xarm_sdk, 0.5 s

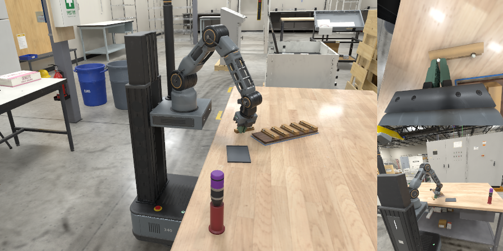R 385 -135 27, -23 33 -91, 81 58 0, 6. Base. Camera 471 -1516 616, -23 89 -38, 97 24 -3
arm.set_servo_cartesian([385.0, -135.2, 27.1, 179.9, -23.9, 125.6])
arm.set_gripper_position(54)
base.move(0.0, 0.0, 0.0)

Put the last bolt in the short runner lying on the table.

arm.set_servo_cartesian([386.3, -134.8, 25.8, 179.9, -23.9, 125.6])
arm.set_gripper_position(0)
